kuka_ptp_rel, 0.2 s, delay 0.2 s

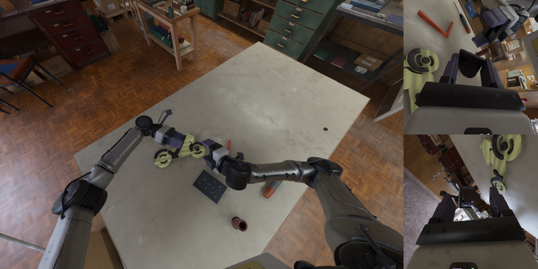R joints 32 43 -67 138 -5 -71 -12, 419 -99 193, 81 34 -49, -54 9 -84, 71. L joints 54 20 -67 68 135 -82 -53, 498 2 178, -57 -80 -20, -69 33 64, 46. Torso joints 363. Base. Head -16 62. Camera 222 -18 733, 45 -13 -88, -27 -96 0

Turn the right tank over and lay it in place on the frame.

R: PTP_REL {A1 4.29, A2 3.93, A3 0.46, A4 -2.05, A5 14.20, A6 -1.03, A7 -5.49}
L: PTP_REL {A1 4.19, A2 -2.08, A3 -5.65, A4 -0.98, A5 -10.48, A6 2.71, A7 4.88}
L: GRIP(32.9)
